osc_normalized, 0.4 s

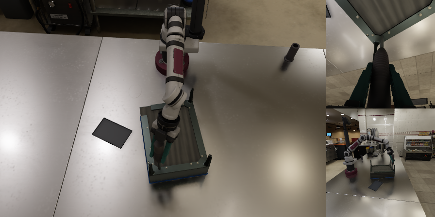R 601 -14 212, 39 -18 -90, 44 90 1, 32. Camera 981 36 1108, -54 -5 -84, -8 100 0

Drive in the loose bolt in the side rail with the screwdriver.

[0.000, -0.004, 0.026, 0.000, 0.000, 0.000, 0.99]
